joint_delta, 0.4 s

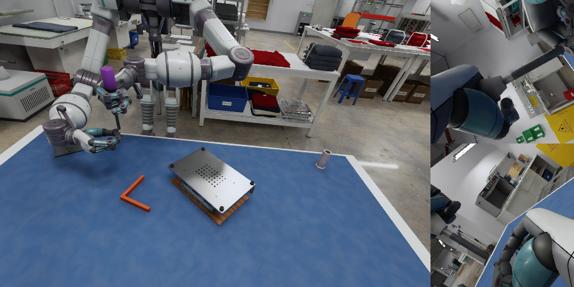R joints 37 12 -24 68 111 -61 2, 706 68 984, -42 91 0, 91 42 0, 0, tips 24 49 133, 28 64 135, 9 54 83. L joints 69 39 -82 113 -22 -73 4, 763 116 1145, 80 60 -6, -60 80 -4, 0, tips 48 -74 129, 29 -47 86, 7 -47 84. Torso joints 567. Base. Camera 1327 406 1461, -80 2 -60, -5 99 10

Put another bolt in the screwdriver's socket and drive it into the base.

R498502498503496504503500t501503498i500498499 L500501502501506501501500t498496498i501490486m500489489 B500500500
